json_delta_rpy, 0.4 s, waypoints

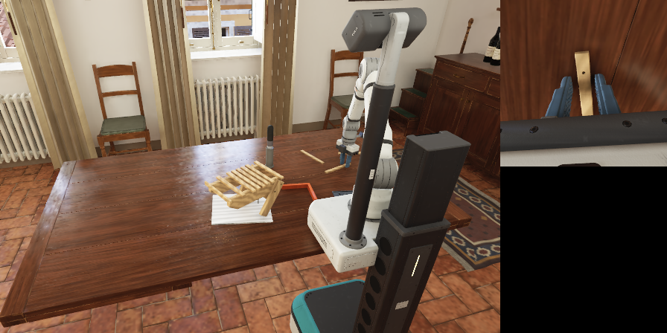R 530 -164 15, 0 0 -100, -96 -29 0, 28. Base. Camera -794 689 874, 84 -22 -50, -25 -97 0

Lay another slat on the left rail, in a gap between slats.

{"arm": {"position": {"x": 0.2, "y": 0.1, "z": -0.3}, "grip": 0.11}}
